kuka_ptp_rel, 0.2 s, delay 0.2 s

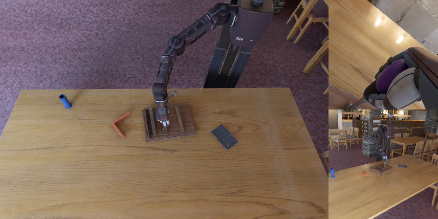R joints 70 47 -86 45 112 -42 -27, 624 -348 176, -4 12 -99, 97 25 -1, 23, tips 13 20 105, 20 54 105, 5 56 105, -8 36 47, -18 35 43. Torso joints 755. Base. Camera 1159 -260 1180, -52 -10 -85, -22 98 2

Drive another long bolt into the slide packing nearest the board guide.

PTP_REL {A1 0.78, A2 0.53, A3 -1.27, A4 1.68, A5 -2.00, A6 0.83, A7 4.22}
GRIP(7.6)
